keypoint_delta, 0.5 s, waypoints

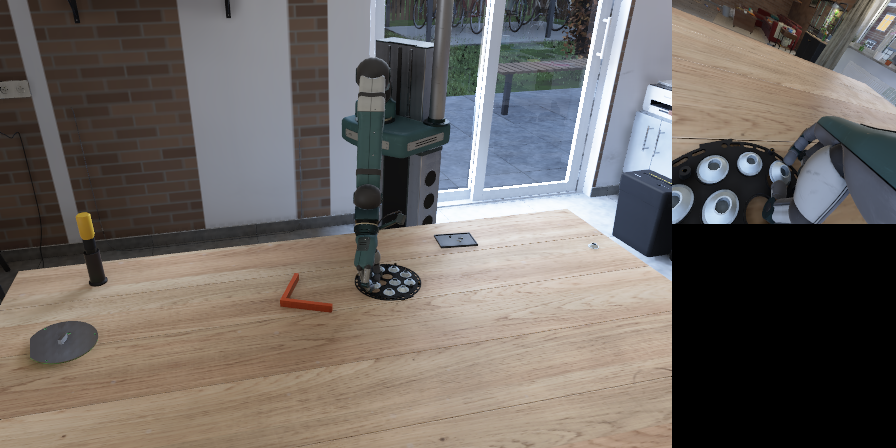R 94 792 1217, 24 97 -10, -42 0 -91, 13, tips 16 27 106, 17 67 107, 7 45 63. Base. Camera 803, 0 45 90, 100 1 0

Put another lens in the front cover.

R498508502495500486506500510t500506497i501494498m500499501
